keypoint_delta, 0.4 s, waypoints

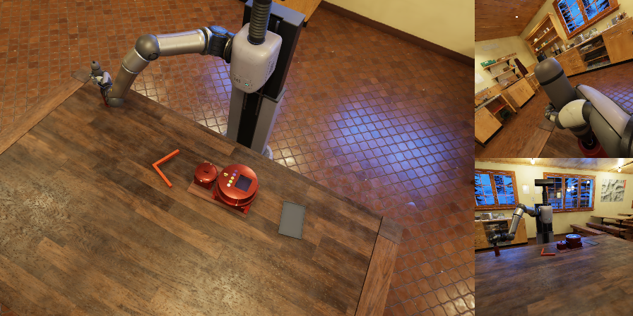R -543 1002 995, -93 19 31, 31 1 95, 0, tips 13 38 102, 18 46 104, 4 45 103, -11 44 102. Base. Camera 1168, 9 85 52, 100 -10 0

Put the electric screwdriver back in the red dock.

R501505500500501499500501499t503508497i499493497m500500500r500499501 B500500500
